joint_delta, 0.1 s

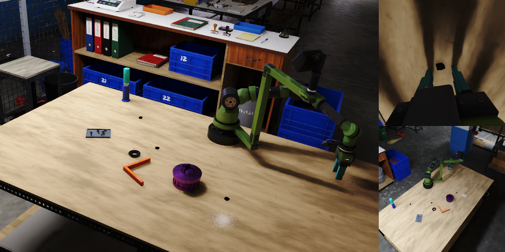R joints 23 -71 121 62 31 88 -72, -364 423 15, 0 -1 -100, 49 87 -1, 47. Camera 853 1462 948, -36 -80 -47, -93 36 10

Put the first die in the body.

R499497501503505495501499
